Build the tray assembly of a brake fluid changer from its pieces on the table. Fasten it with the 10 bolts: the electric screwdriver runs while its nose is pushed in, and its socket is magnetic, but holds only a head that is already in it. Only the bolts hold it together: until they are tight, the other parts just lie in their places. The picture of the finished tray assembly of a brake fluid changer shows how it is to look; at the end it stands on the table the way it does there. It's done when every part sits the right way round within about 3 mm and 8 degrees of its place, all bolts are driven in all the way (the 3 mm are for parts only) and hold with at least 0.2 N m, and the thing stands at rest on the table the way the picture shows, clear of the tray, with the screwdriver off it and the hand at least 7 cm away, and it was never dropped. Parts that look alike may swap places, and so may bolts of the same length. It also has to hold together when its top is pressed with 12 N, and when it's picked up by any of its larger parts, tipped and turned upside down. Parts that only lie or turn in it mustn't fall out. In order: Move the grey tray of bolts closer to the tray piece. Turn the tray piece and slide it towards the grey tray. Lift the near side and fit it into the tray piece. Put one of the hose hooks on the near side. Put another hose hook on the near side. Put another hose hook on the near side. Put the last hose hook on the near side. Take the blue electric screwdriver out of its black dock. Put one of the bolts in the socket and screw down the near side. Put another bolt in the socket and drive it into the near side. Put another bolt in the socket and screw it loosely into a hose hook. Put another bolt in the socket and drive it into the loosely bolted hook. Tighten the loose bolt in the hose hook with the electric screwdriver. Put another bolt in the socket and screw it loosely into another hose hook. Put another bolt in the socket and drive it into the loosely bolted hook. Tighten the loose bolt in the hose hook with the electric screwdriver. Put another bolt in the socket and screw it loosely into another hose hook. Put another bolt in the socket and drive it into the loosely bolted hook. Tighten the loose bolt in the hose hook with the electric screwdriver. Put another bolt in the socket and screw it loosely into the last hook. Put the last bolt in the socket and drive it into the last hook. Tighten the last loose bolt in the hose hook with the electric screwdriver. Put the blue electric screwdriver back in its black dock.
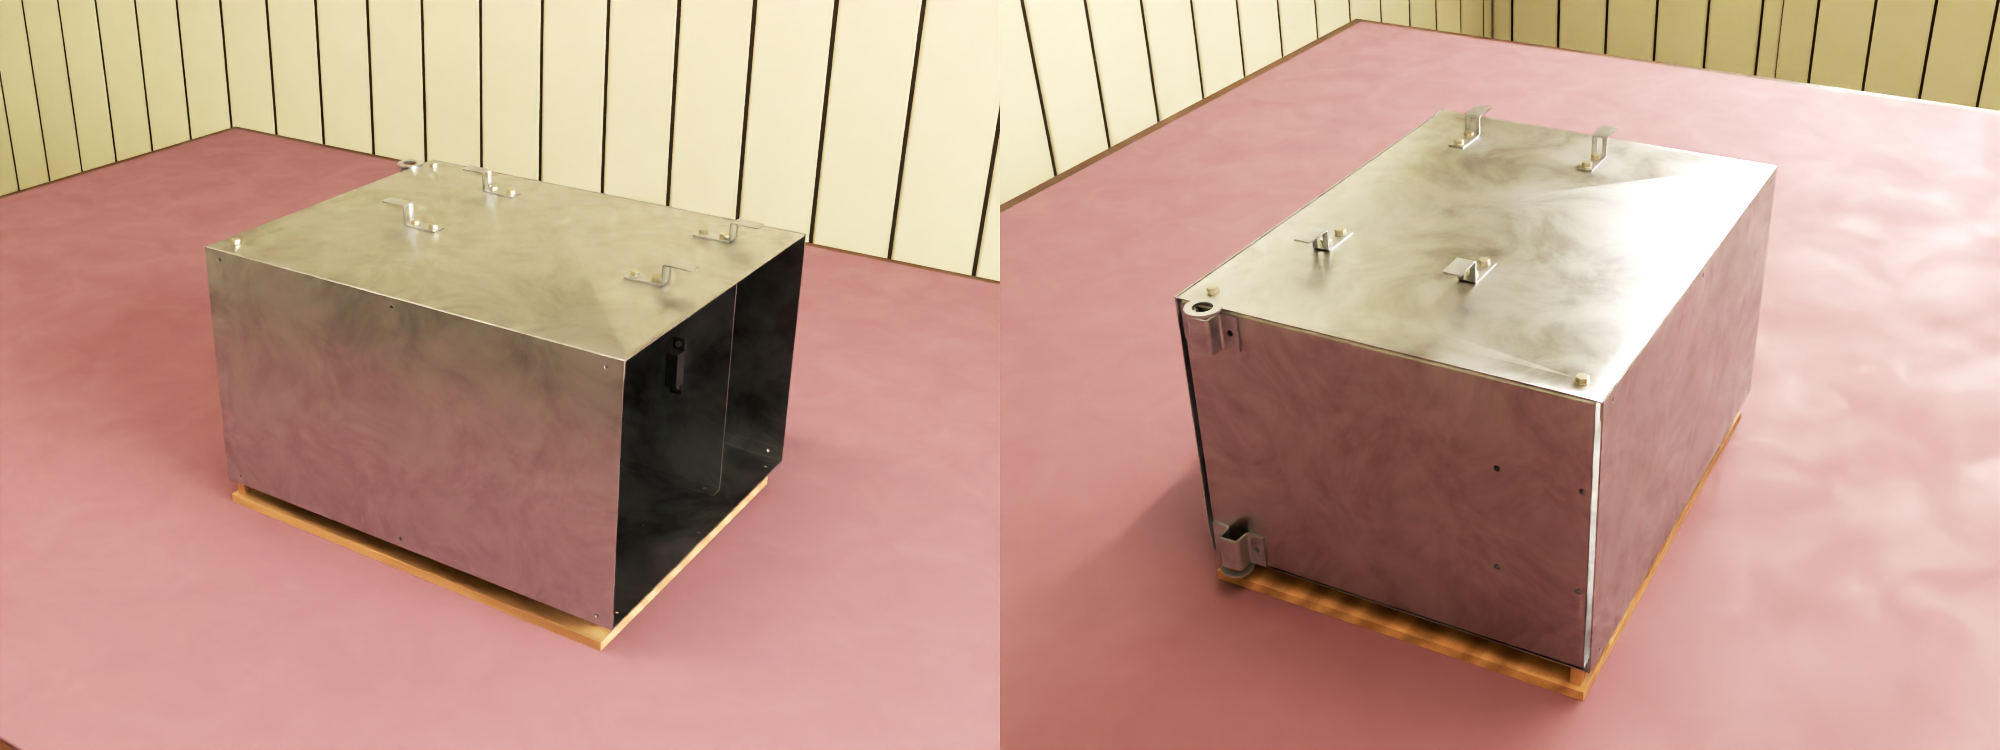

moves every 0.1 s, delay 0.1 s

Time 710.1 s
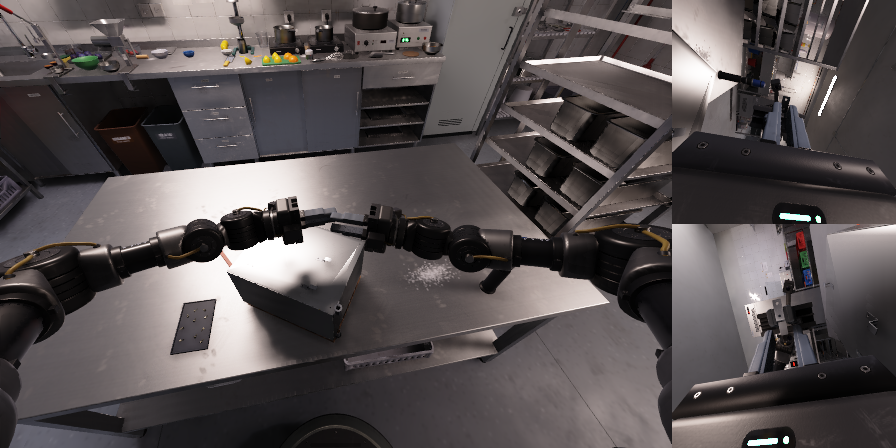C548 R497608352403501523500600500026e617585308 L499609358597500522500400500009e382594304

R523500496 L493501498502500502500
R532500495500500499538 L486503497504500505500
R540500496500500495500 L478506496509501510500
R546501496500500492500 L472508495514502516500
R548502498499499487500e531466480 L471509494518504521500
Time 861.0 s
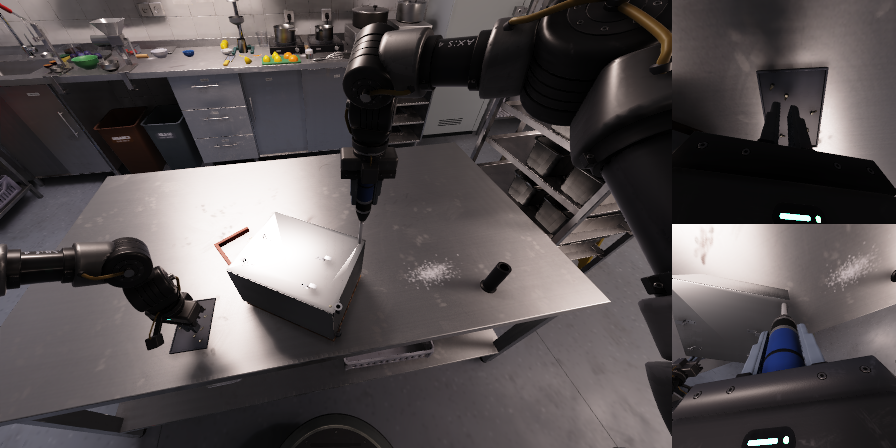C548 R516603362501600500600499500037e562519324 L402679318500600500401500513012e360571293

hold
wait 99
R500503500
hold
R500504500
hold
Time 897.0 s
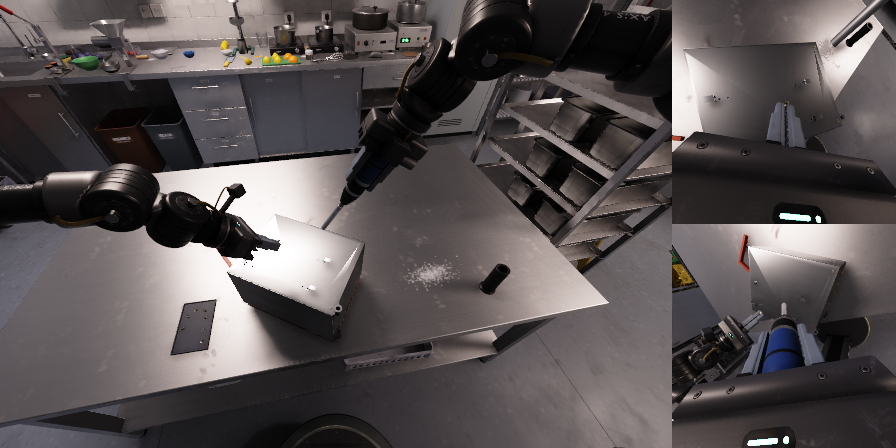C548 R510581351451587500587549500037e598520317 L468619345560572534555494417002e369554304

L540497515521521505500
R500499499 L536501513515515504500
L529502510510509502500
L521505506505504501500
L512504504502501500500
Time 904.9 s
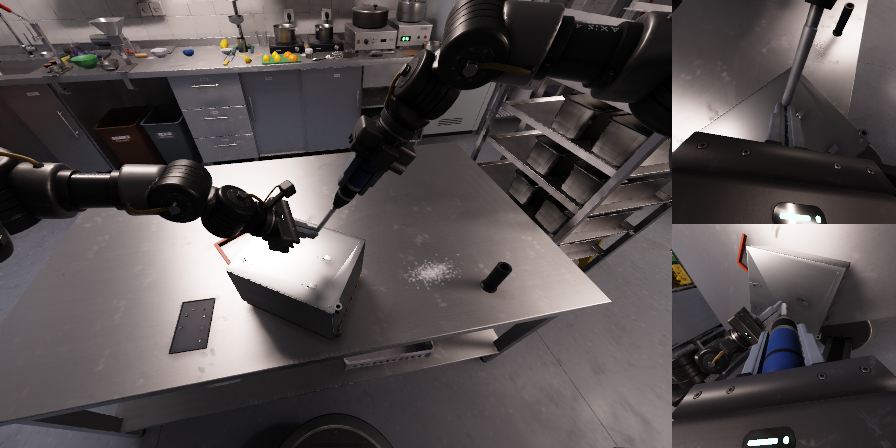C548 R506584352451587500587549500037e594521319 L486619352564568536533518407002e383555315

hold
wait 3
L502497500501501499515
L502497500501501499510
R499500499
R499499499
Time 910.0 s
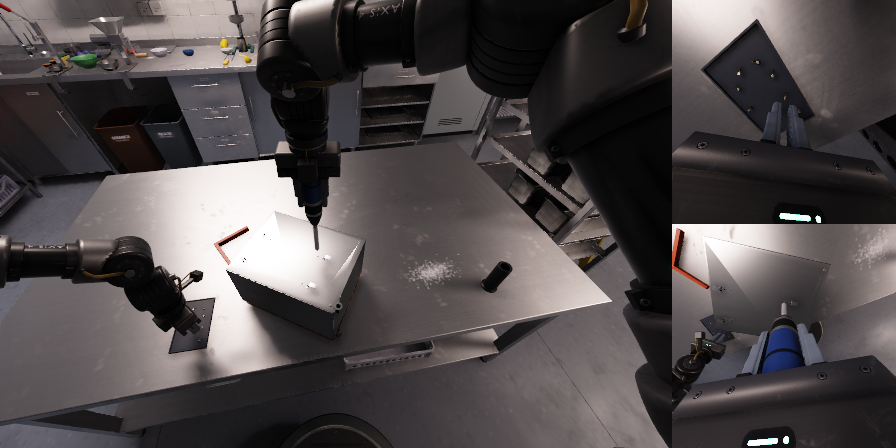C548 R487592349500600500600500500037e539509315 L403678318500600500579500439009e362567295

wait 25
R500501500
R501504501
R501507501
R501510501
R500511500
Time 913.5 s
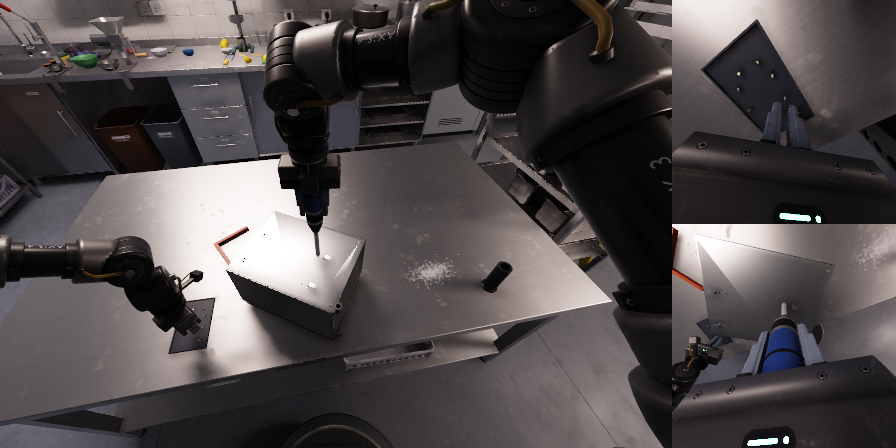C548 R487599350500600500600500500037e540514318 L403678318500600500579500439009e362567295

R500500499
hold
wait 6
R501499499
R500500499
hold
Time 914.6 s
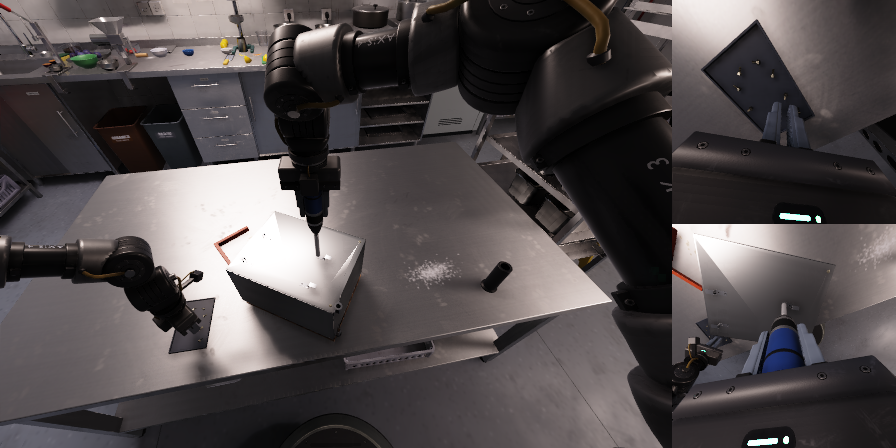C548 R487600349500600500600500500037e540514318 L403678318500600500579500439009e362567295

R500499499
R501499499
R502499500
hold
R501500501
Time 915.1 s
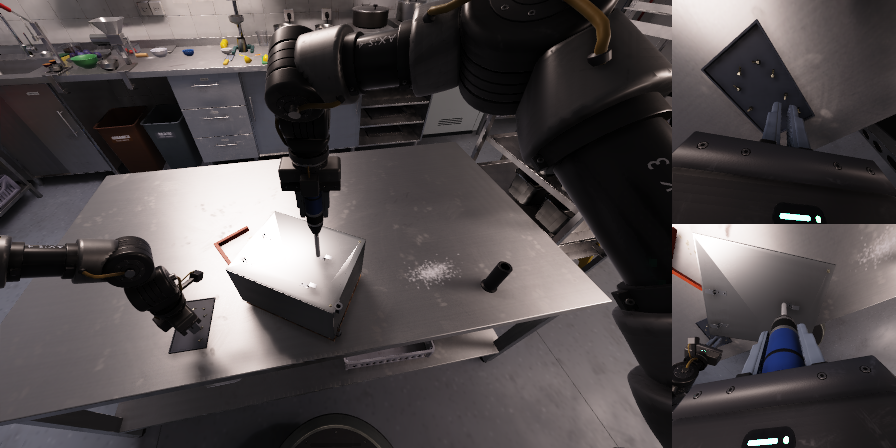C548 R488600349500600500600500500037e540514318 L403678318500600500579500439009e362567295

R500500501
R499500500
R498499500
R499500499
hold
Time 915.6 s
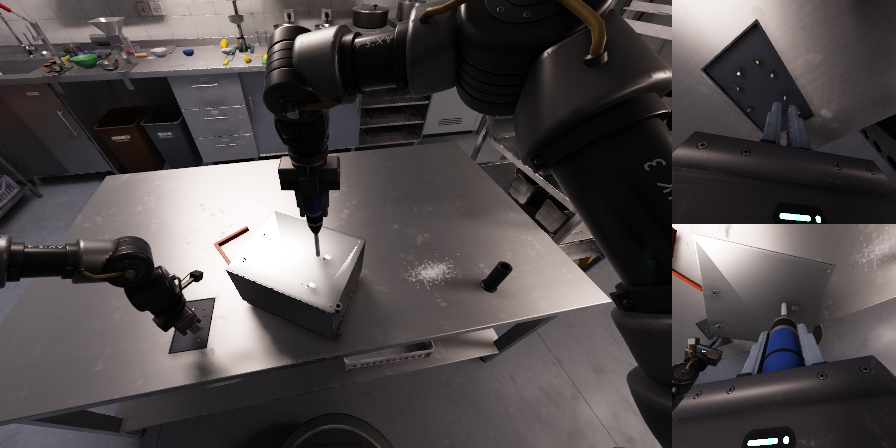C548 R487600350501600500600499500037e539515318 L403678318500600500579500439009e362567295

hold
R501499499
hold
hold
hold
hold
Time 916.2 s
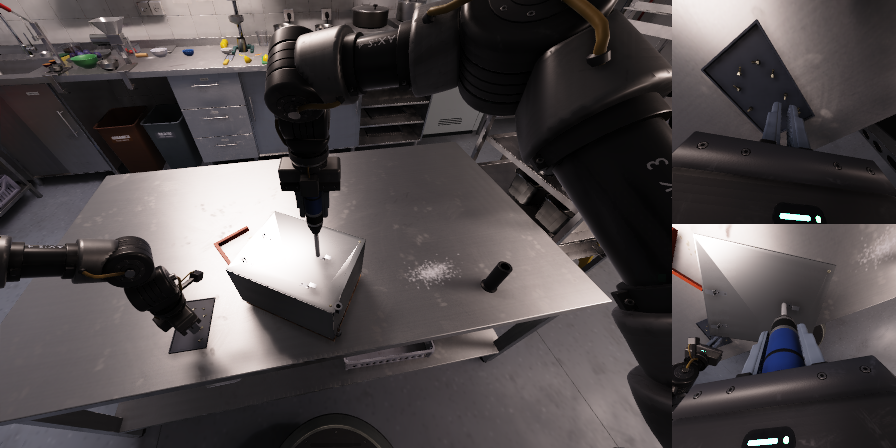C548 R487600349500600500600500500037e540515318 L403678318500600500579500439009e362567295

Re502512507
hold
hold
R501500500
R500501500e498496499
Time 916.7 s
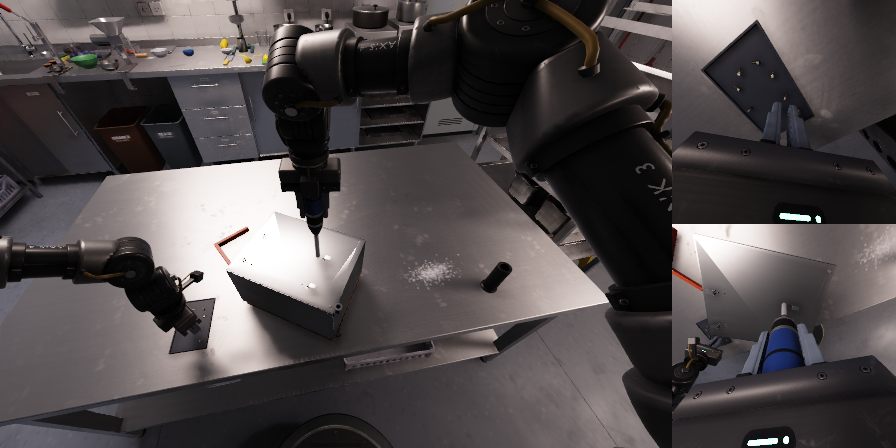C548 R487601349500600500600500500037e541518320 L403678317500600500579500439009e362568295

R500502500
R500503499e498496498
R501504500
R501503500
hold
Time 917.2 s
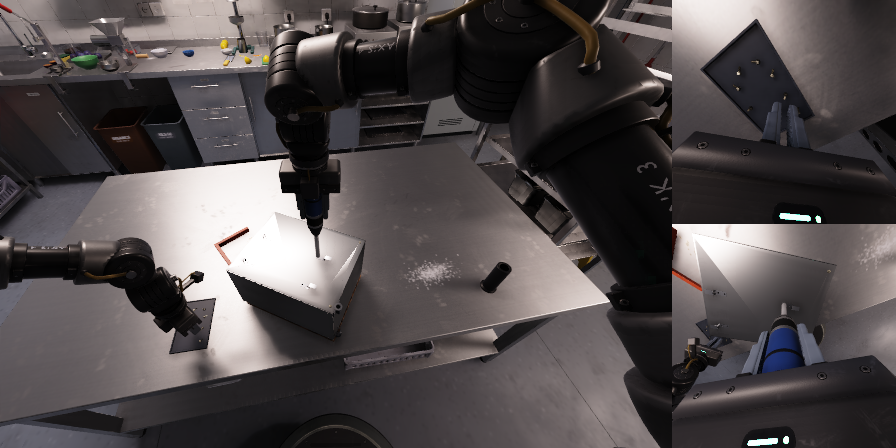C548 R487602350500600500600500500037e540517319 L403679318500600500579500439009e362568296

hold
hold
hold
hold
hold
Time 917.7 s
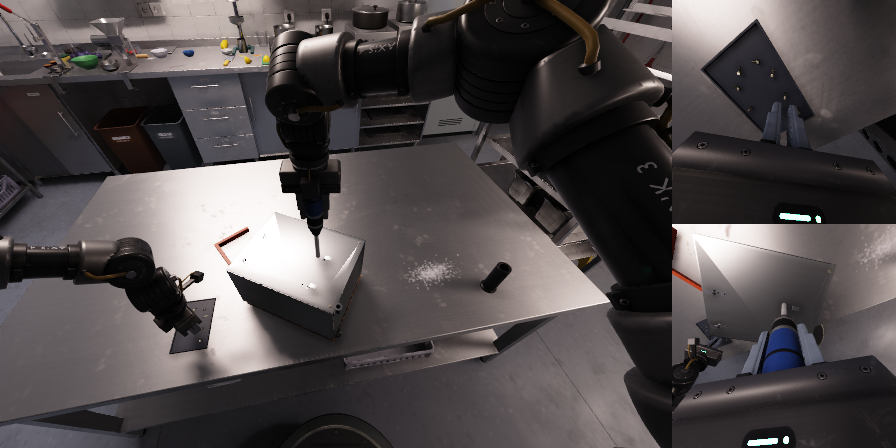C548 R487602350500600500600500500037e540517320 L403679318500600500579500439009e362568296

hold
hold
hold
hold
hold
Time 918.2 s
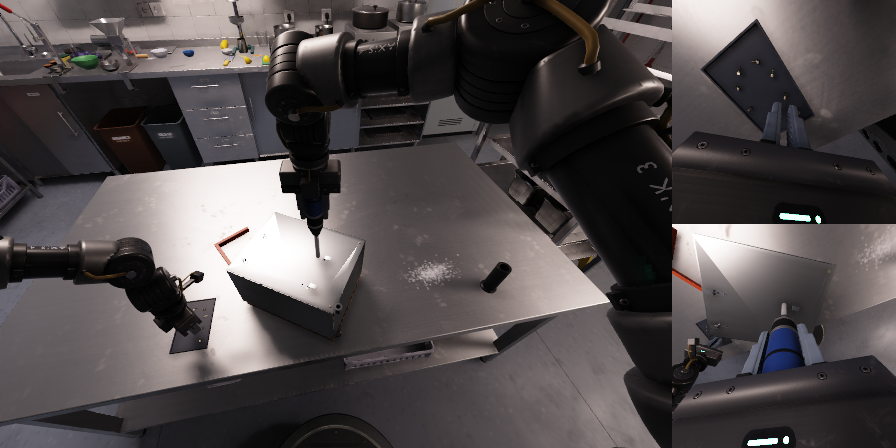C548 R487602350500600500600500500037e540517319 L403678318500600500579500439009e362568296

hold
hold
hold
hold
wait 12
L500500500
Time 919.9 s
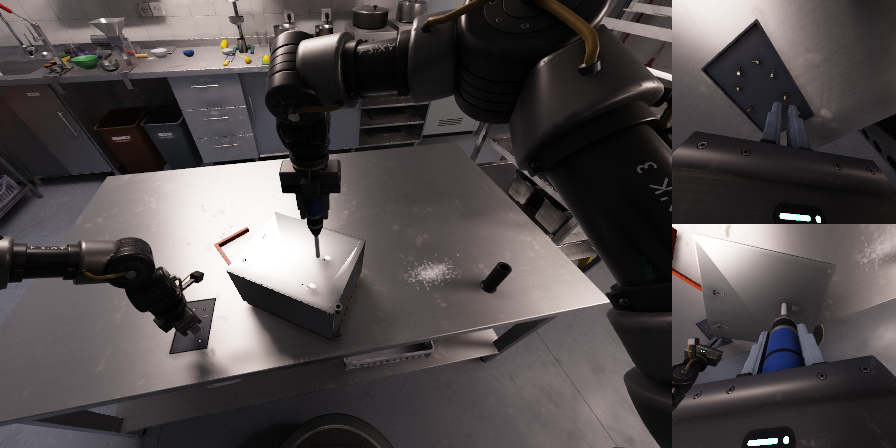C548 R487602350500600500600500500037e540517319 L403678318500600500579500439009e362568296

hold
hold
hold
hold
hold
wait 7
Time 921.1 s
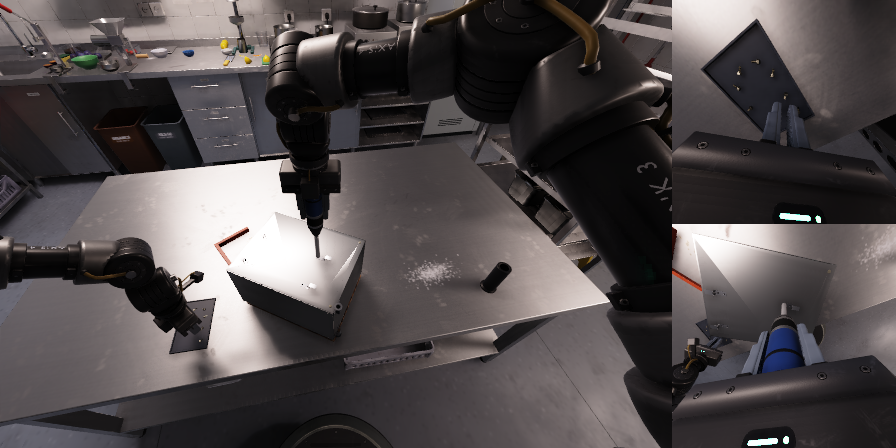C548 R487602350500600500600500500037e540517319 L403678318500600500579500439009e362568296

hold
hold
hold
hold
hold
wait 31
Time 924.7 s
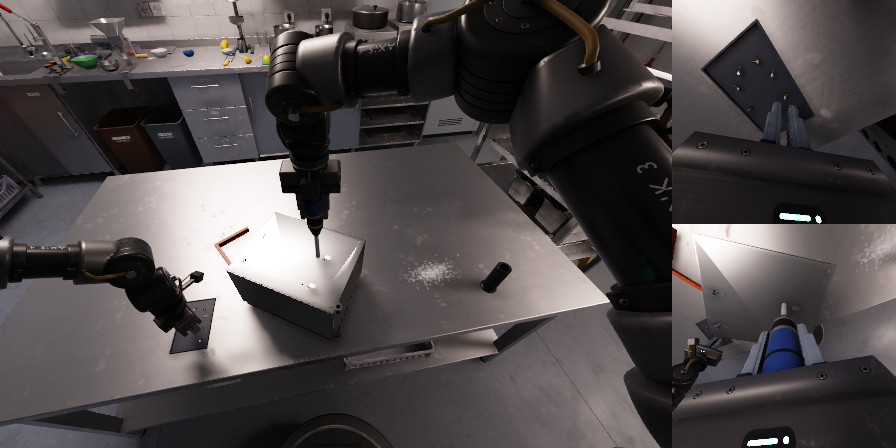C548 R487602350500600500600500500037e540517319 L403678318500600500579500439009e362568296

hold
hold
hold
hold
hold
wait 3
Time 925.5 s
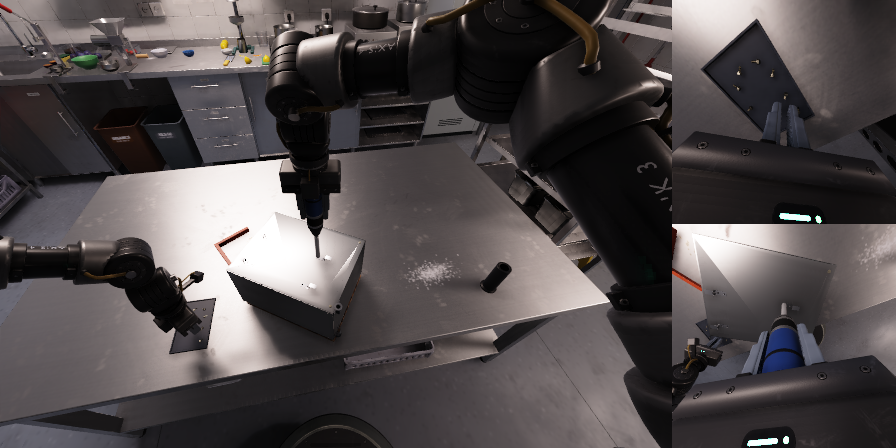C548 R487602350500600500600500500037e540517319 L403678318500600500579500439009e362568296

hold
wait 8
R500501500 L500501500
R500496500 L500503500
R500489500 L500507500
R501480500 L500510500
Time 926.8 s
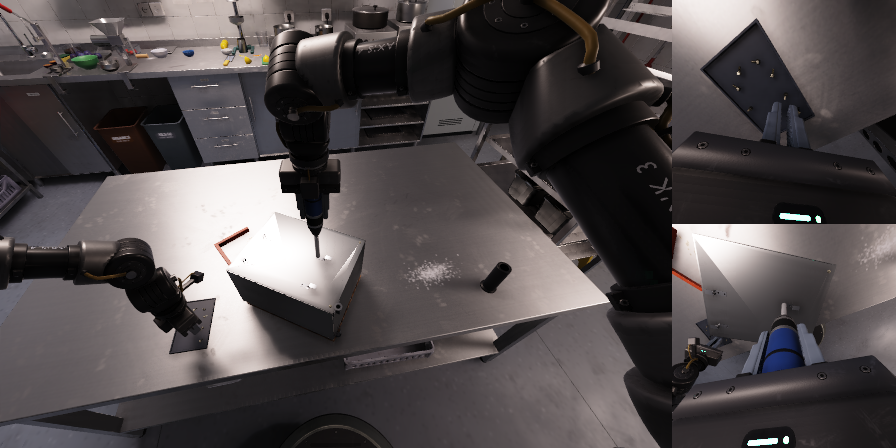C548 R487601350500600500600500500037e540517319 L403679318500600500579500439009e362568296

R501473499 L500511500
R501476498e498483491 L500510500
R500483499 L500508500
L500505500
R500497500 L500503500
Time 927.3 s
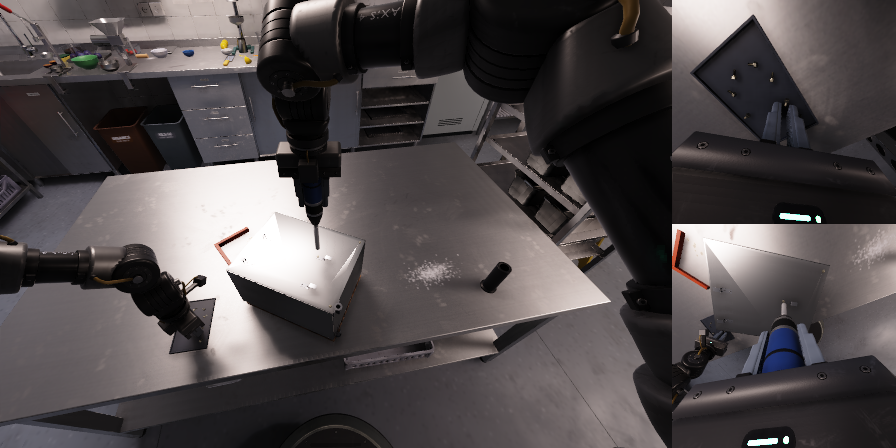C548 R488592350500600500600500500037e540510316 L403684318500600500579500439009e364571296

L500502500
hold
L501500499500500500497
hold
hold
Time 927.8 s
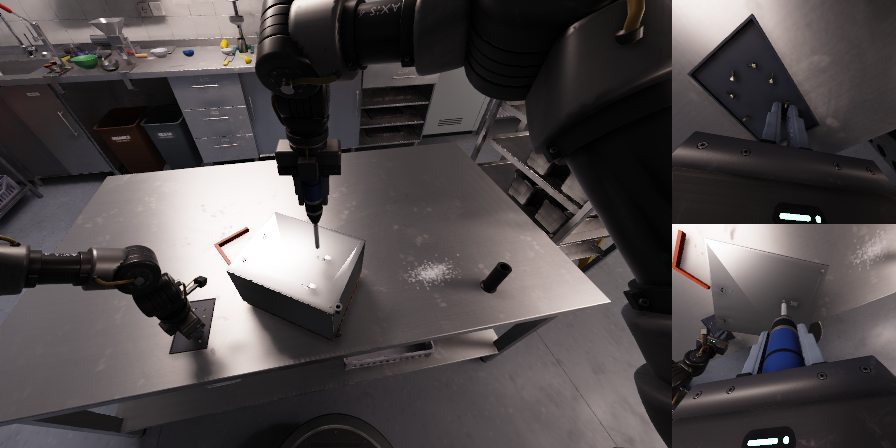C548 R488591350500600500600500500037e540510316 L403685318500600500579500439003e364572296

L500500500
hold
hold
L500500500500500500495
hold
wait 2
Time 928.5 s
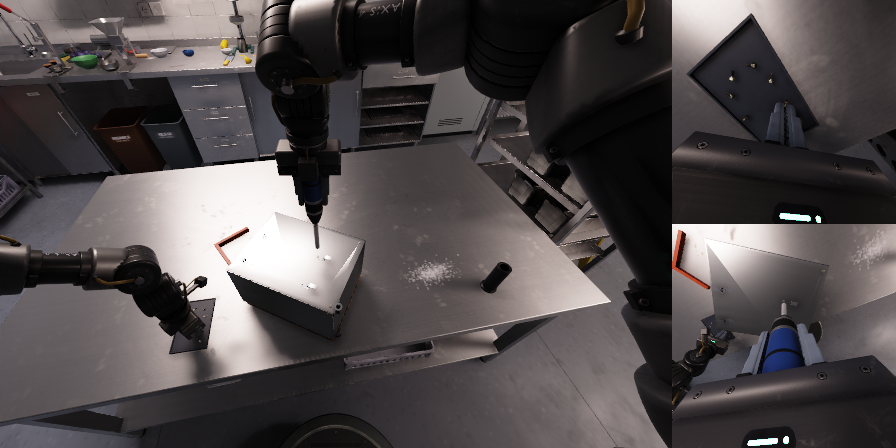C548 R488591349500600500600500500037e540510316 L403685318500600500579499439002e364572296

hold
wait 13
L500498500
R501497500 L500494500
R502496500 L501487500
R503494500500500501500 L503477501501501499500
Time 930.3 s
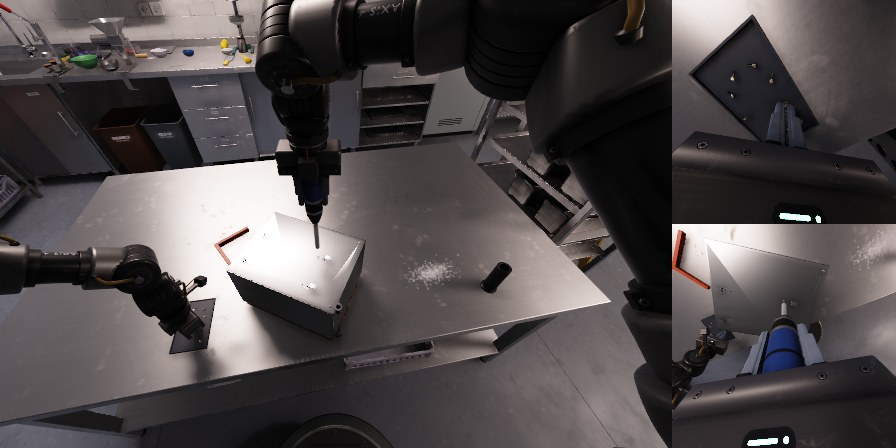C548 R488591349500600500600500500037e540510315 L403684318500600500579500439002e364571296

R504492499500500502500 L506466502501502498500
R506490499500500503500 L510458503502503496500
R508489500500500504500 L513454505503505495500
R510488500500500505500 L516454507504507493500e489474489
R511487500500500507500 L520454509505508492500
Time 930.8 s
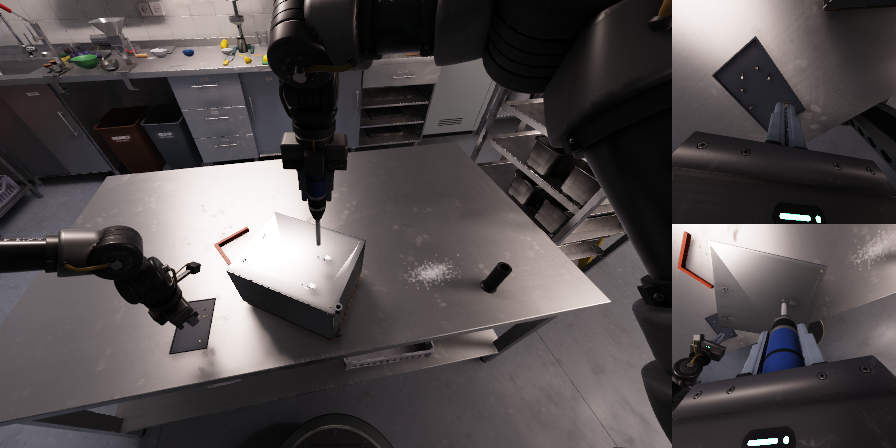C548 R490588350497600500600503500037e545508316 L406667319505600503577498436002e359562292

R512486500500500508500 L524456510506509491500
R513486501500500510500 L528458511507509490500
R515486501500500511500 L531460513509510489500
R515487500500500511500 L535463515509510489500
R516488500500500511500 L538466516510511490500e502490502
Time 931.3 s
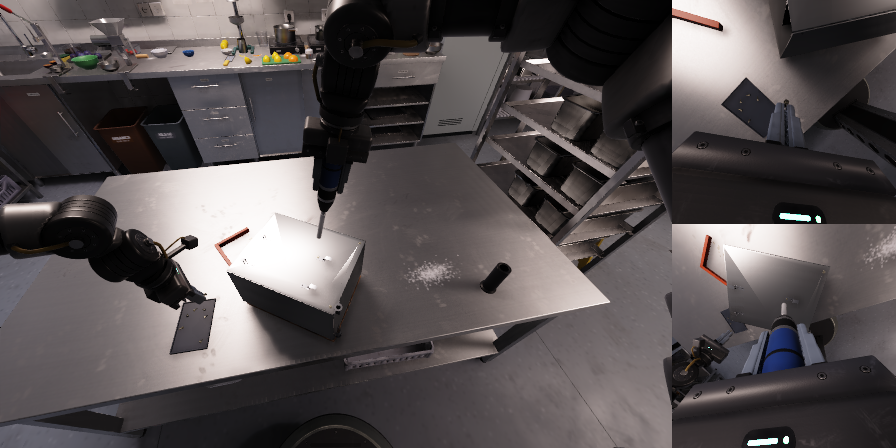C548 R496582350482598500598518500037e563507318 L418646325522597512565495424002e355553287

R516489501500500512500e542505497 L541468517510511490500
R517490501499500512500 L543471518511510489500
R516491501500500511500 L544472518512510489500
R515495501500500509500 L545477518512510490500
R513496501500500508500 L545479518512509491500
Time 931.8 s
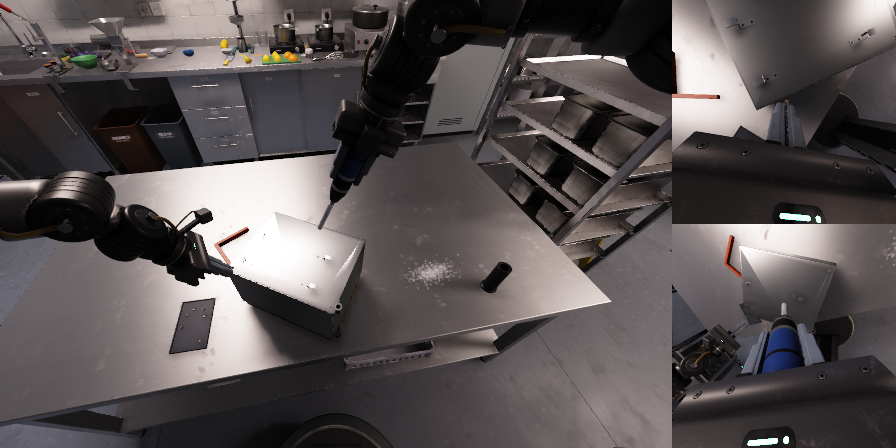C548 R504577351461592500592539500037e587511316 L441628334544586525548501412002e358549292

R511498501500500507500 L546483519511508491500e515503519
R509500501500500506500 L547485520511508492500
R508500500500500505500 L548488520511507493500
R506500500 L548490519510506493500
R504502499500500502500 L546492517508504494500
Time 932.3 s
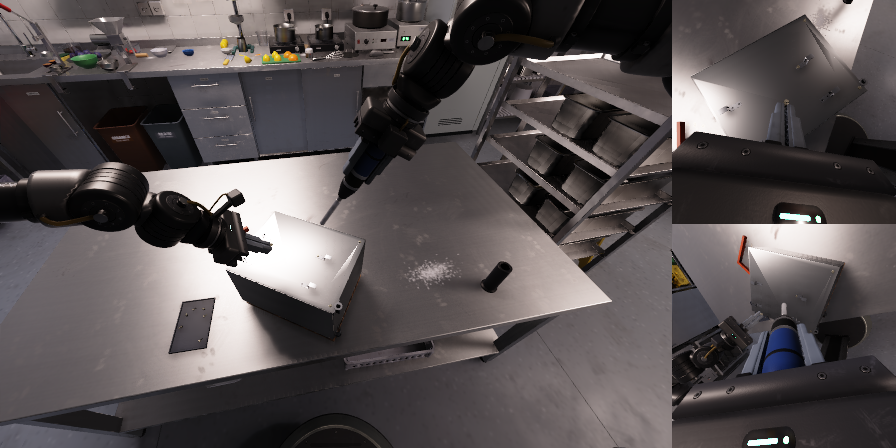C548 R509576351452588500588548500037e596515315 L465620344559574533536512407002e368552303

R501502499 L541495515506503496500
R500501500 L536497513505502497500e526503521
R500500500 L530498510503501498500
L522499507
L514500504501500500500
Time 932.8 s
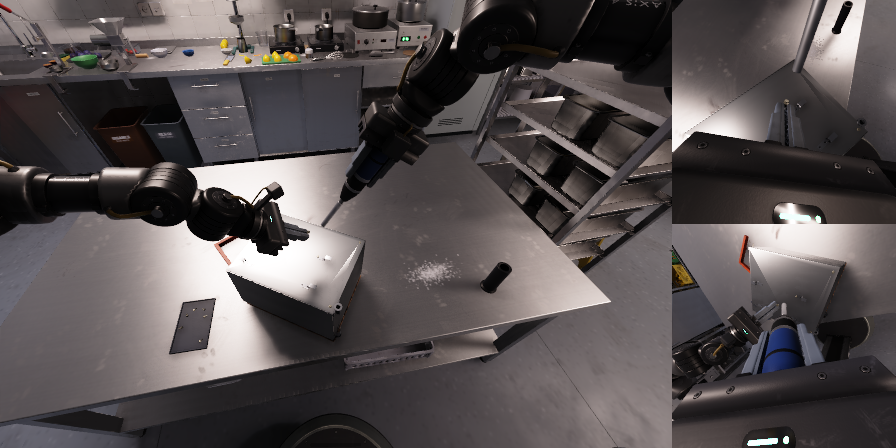C548 R510579351451587500587549500037e597517316 L484619351565567536533518407002e380555313

L507500502
R499499499 L503500500
L501500500
L501500500
hold
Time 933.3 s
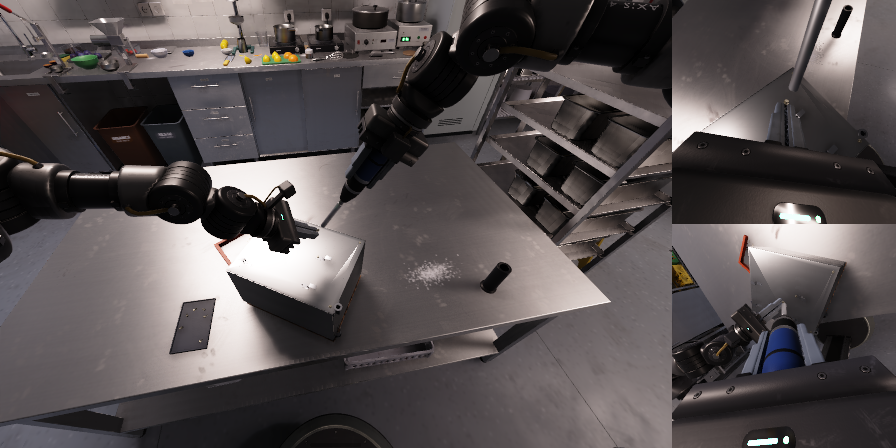C548 R510579351451587500587549500037e597517316 L487619352565567536533519407002e383555315

hold
hold
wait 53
R500499500
R499500501
R498501501
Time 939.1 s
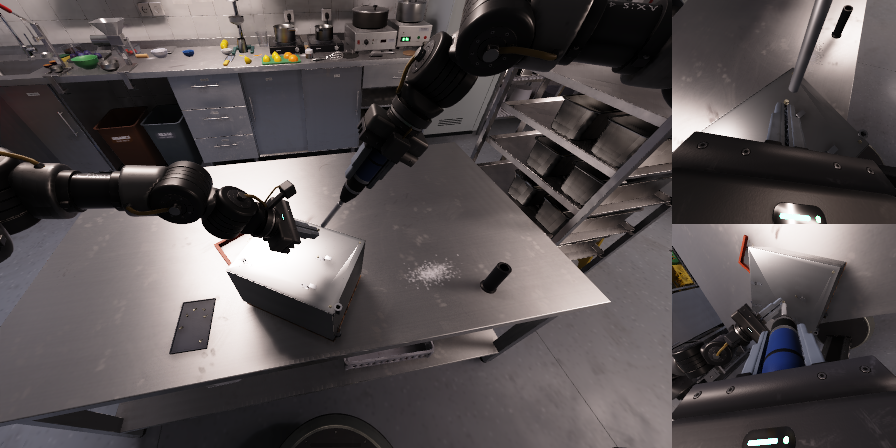C548 R510579352451587500587549500037e597517316 L487619352565567536533518407002e383555315

R497503501
R496505501
R496506501
R496506500 L500498499
R496505499500500501500
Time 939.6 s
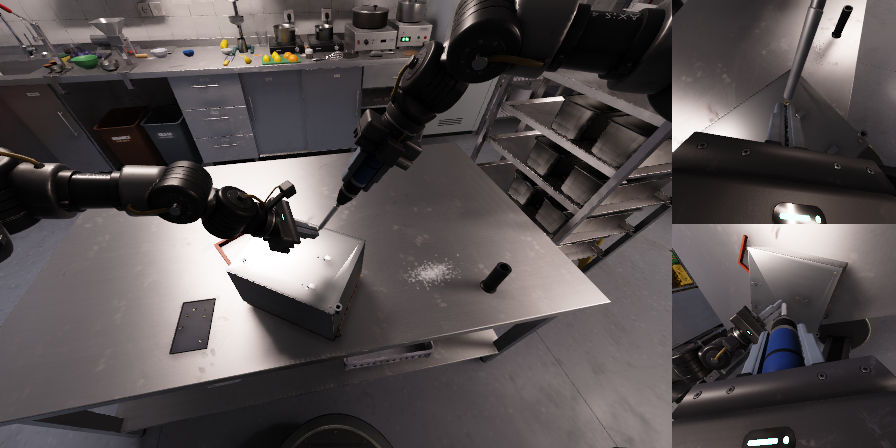C548 R508582352451587500587549500037e596519317 L487619352565567536533518407002e383555315

R496504499
R497504499
R496505499
R496506499
R497505499
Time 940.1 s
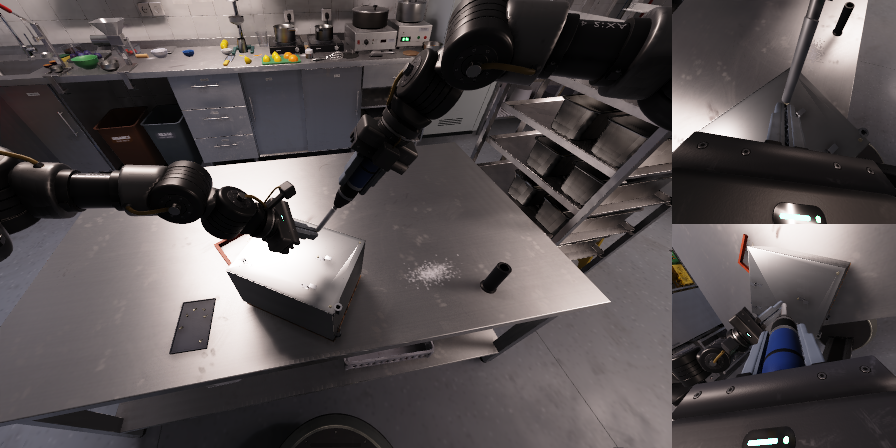C548 R506584352451587500587549500037e595520318 L486619352564568536533518407002e383555315

hold
hold
hold
L502496500
hold
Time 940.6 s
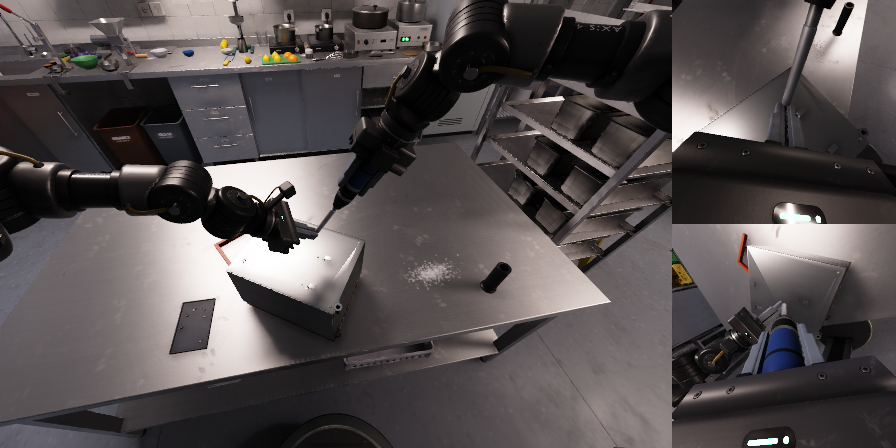C548 R506584352451587500587549500037e595521318 L486619352564568536533518407002e383555315

hold
hold
hold
hold
hold
hold
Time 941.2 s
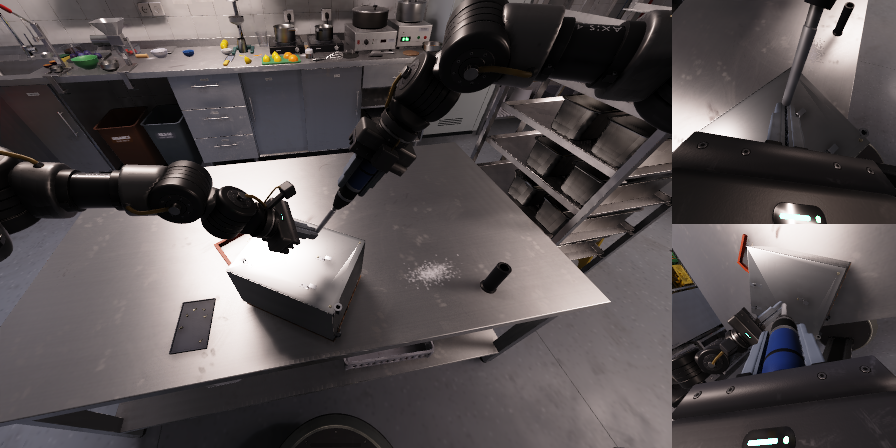C548 R506584352450587500587550500037e595521318 L486619352564568536533518407001e383555315

hold
L503497500501501499514
L503497500501501499511
R499500499
R501497499 L500499499500500499500
R502495500
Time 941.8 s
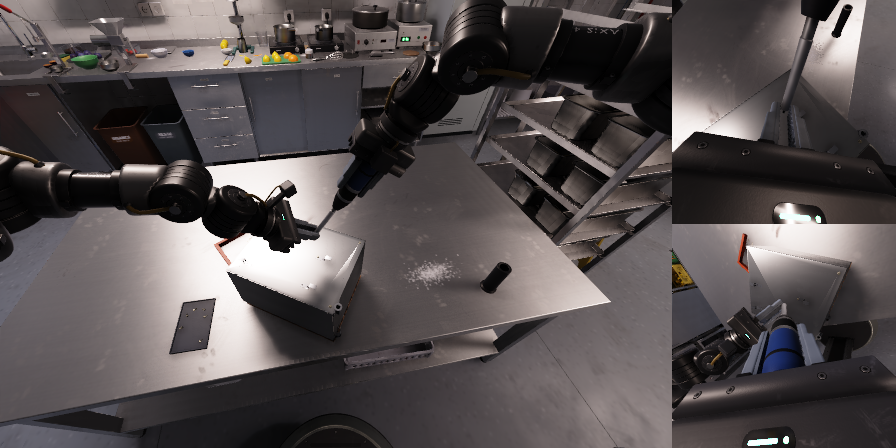C548 R506585352450587500587550500037e595521318 L487619352565567536532519407012e383555315

R502495499
R502496499
hold
R501498500
hold
R501497500 L499501500
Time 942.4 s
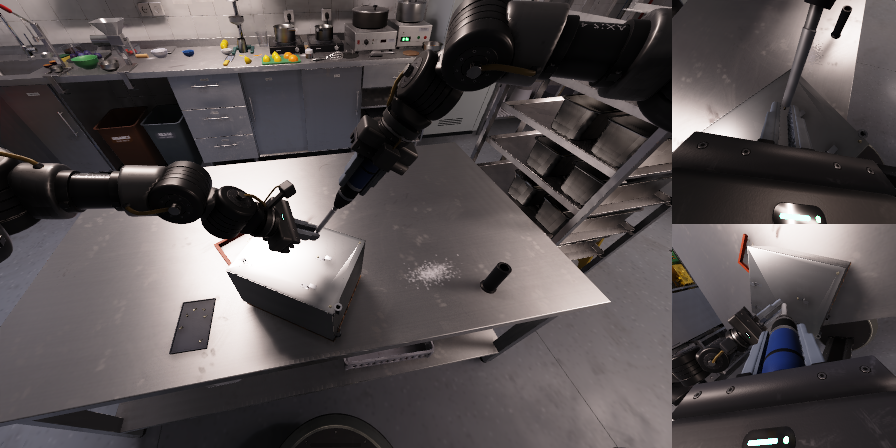C548 R507584352450587500587550500037e595520318 L487619352565567536532519407012e382555315

R502494499 L496502499
R501492498500500499500 L491502499499499500500
R497490497500500497500 L481499497498498500500
R490492495500500493500 L470496496494495499500
R482498493500500487500 L459493494488488497500
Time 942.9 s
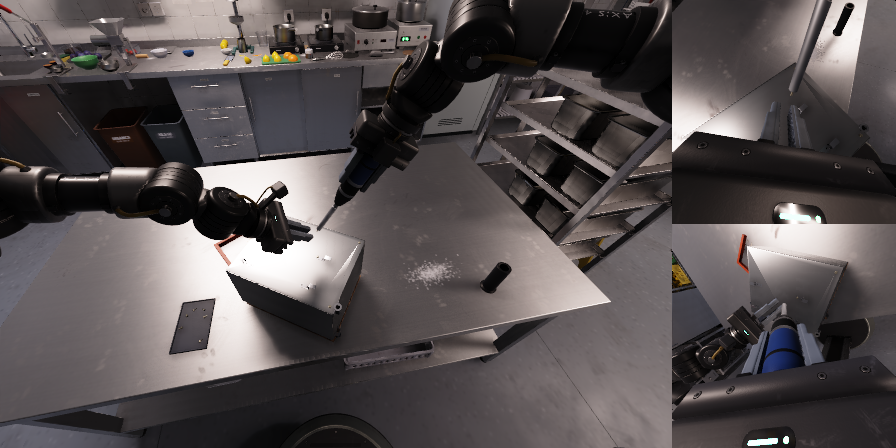C548 R506581351454589500589546500037e591517318 L479619351564568536535515408012e376555310

R476505492500500482500 L453494493482482495500
R474510492501500479500 L452498492476476494500
R476514493501500478500 L454503492472471494500e478490478
R480517494500500479500e427490494 L458506493472469494500
R484519495500500483500 L462509494473468495500e486493484
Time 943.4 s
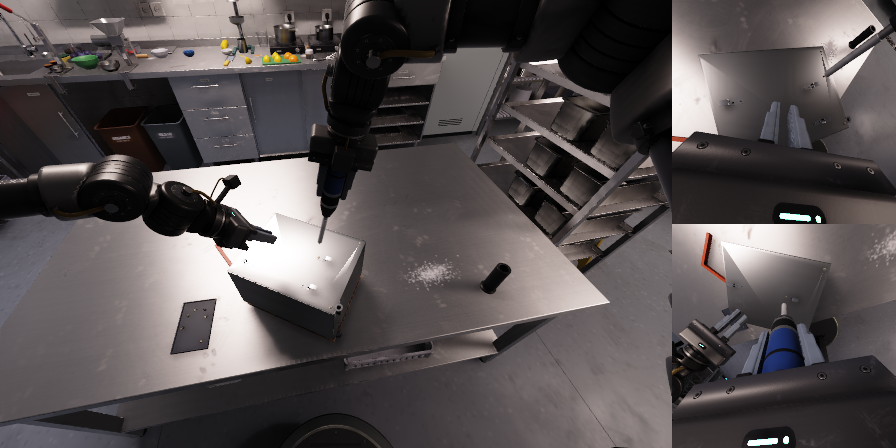C548 R495588348488599500599512500037e558509318 L457620348557576532570476433012e364553299

R488518496500500488500 L464512493473466495500
R492511498501500493500 L467508494473465495497
R497507498 L468511493474464496506
R500503499500500499500 L469512494475463497500
L470513494476463497500
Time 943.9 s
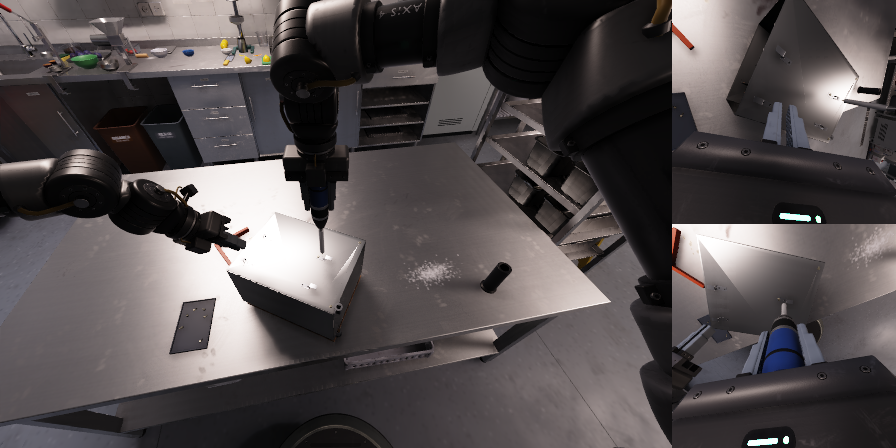C548 R491593347500600500600500500037e544510317 L440624345545585526588453501008e359550293

L470514494477462498500e497498495
Re499499499 L470515494478461498500
L471515494479460499500
L472516494481459500500
L472520494481459501500
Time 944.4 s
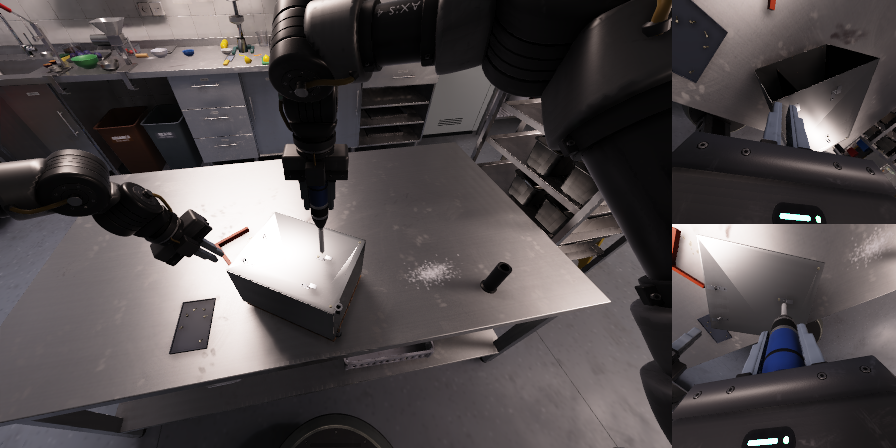C548 R491593347500600500600500500037e544509316 L426631342534592519565462566008e358549291

L473519495483459501500
L474520495484459501500
L474522494486458502500
L475524495487458503500
L476526495488458504500
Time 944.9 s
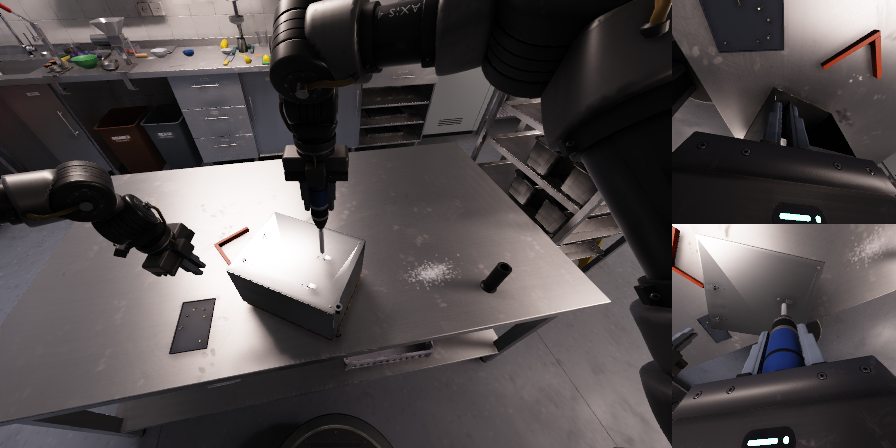C548 R491593347500600500600500500037e544510317 L412641340521597512501488599008e357553291

L478528495489458504500
R500499500 L478531495490458504500e506512507
L479534495491459505500
L481538496493460506500
L484542496494464506500
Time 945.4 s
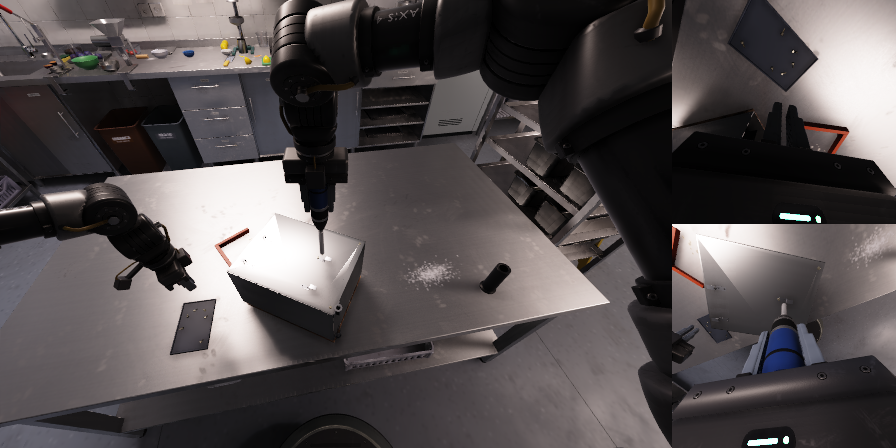C548 R490594347500600500600500500037e544510317 L401659338507600504434502575008e360561294

L487541497496471505500
L491537497498480503500
L494530498500490502500
L497521499500496501500
L499511500
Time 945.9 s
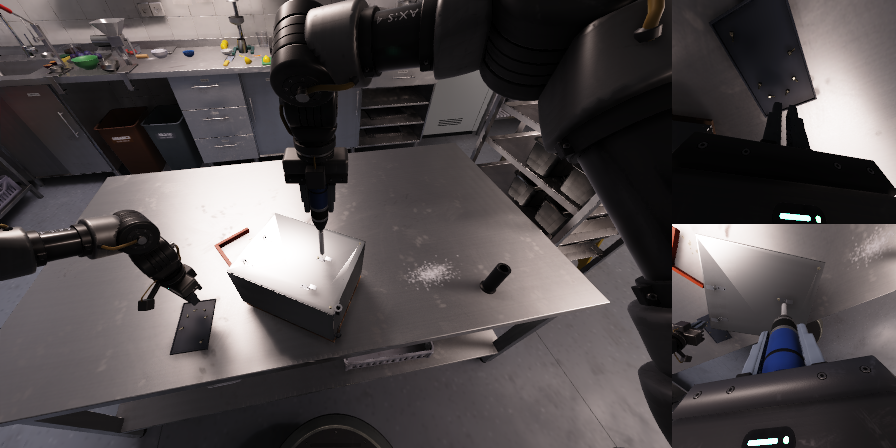C548 R491594347500600500600500500037e544510317 L396677337500600500411500546008e365572297

L499505500
L500503499e500499502
hold
hold
hold
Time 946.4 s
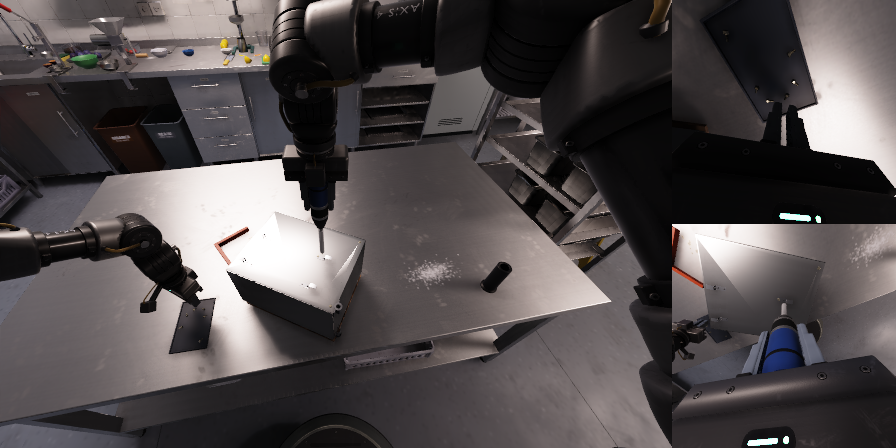C548 R491592347500600500600500500037e544510316 L396678336500600500411500545008e365573298

hold
hold
hold
hold
hold
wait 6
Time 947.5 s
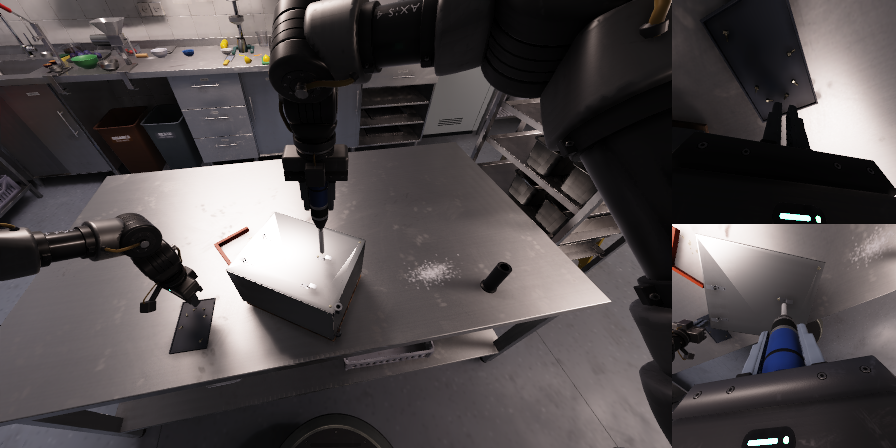C548 R491593347500600500600500500037e544510317 L396678336500600500411500545008e365573298

hold
hold
hold
hold
hold
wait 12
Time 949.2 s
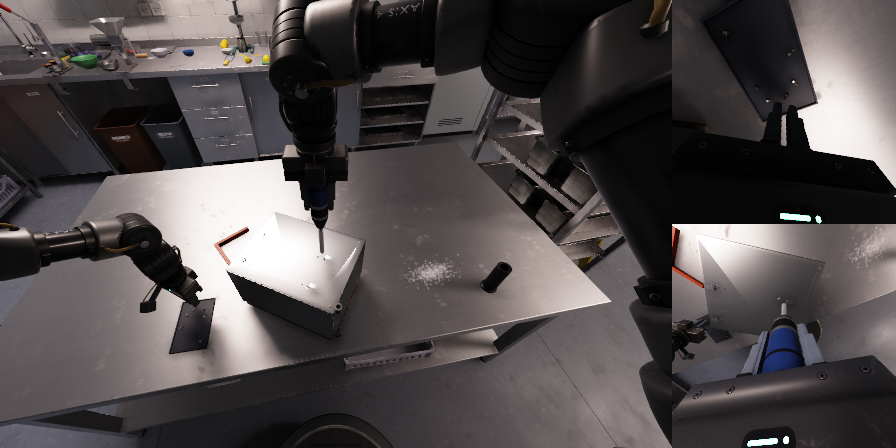C548 R491593347500600500600500500037e544510317 L395678337500600500411500545008e365573298

R500499500
R501502501
R501505502
R501509502
R501510502
R501511501
